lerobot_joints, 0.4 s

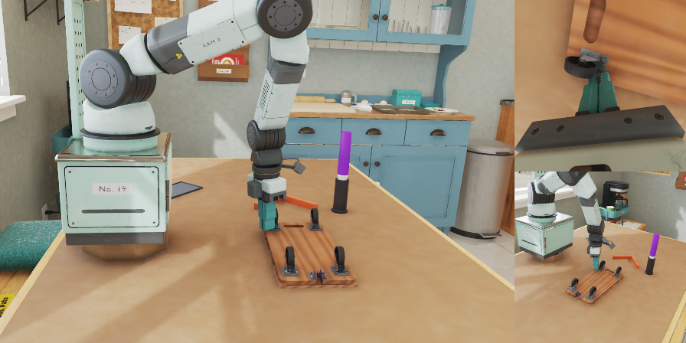R joints 26 61 38 133 -108 33 -102, 333 25 35, 6 2 -100, 44 -90 1, 6. Camera 144 -1026 453, 14 95 -26, 99 -14 4
{"j1.pos": 26.0, "j2.pos": 60.9, "j3.pos": 38.2, "j4.pos": 133.2, "j5.pos": -108.3, "j6.pos": 32.9, "j7.pos": -101.8, "grip.pos": 6}

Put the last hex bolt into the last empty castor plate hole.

{"j1.pos": 26.0, "j2.pos": 61.2, "j3.pos": 38.0, "j4.pos": 132.8, "j5.pos": -108.4, "j6.pos": 32.8, "j7.pos": -102.0, "grip.pos": 0}
